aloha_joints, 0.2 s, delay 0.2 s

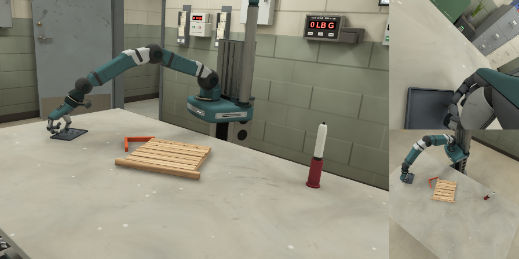R joints -5 61 58 22 -6, 814 76 12, 2 -7 -100, 98 18 1, 0, tips 18 37 106, 19 57 108, 7 43 74. Torso joints 508. Base. Camera 905 1599 501, -42 -86 -29, -90 42 6
[-0.086, 1.070, 1.017, 0.391, -0.113, 0.00, 0.018, 0.037, 0.106, 0.019, 0.057, 0.108, 0.007, 0.043, 0.074, 0.508, 0.000, 0.000, 0.000]

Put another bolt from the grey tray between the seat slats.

[-0.091, 1.083, 1.028, 0.363, -0.110, 0.00, 0.017, 0.036, 0.106, 0.019, 0.057, 0.108, 0.007, 0.043, 0.074, 0.508, 0.000, 0.000, 0.000]
